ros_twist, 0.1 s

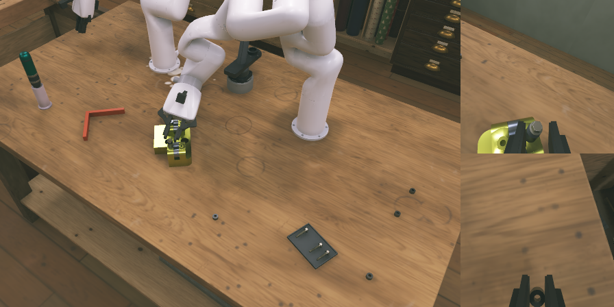R 120 -741 68, 41 -8 -91, -20 -98 0, 15. L 422 35 98, 85 23 -48, 39 -89 25, 23. Camera 1063 694 947, -57 -39 -72, -57 82 1

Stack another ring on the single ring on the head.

right_twist: {linear: {x: 0.000, y: 0.000, z: 0.000}, angular: {x: 0.00, y: 0.00, z: 0.00}}
right_gripper: {position: 0.008}
left_twist: {linear: {x: 0.000, y: 0.000, z: 0.000}, angular: {x: 0.00, y: 0.00, z: 0.00}}
left_gripper: {position: 0.023}
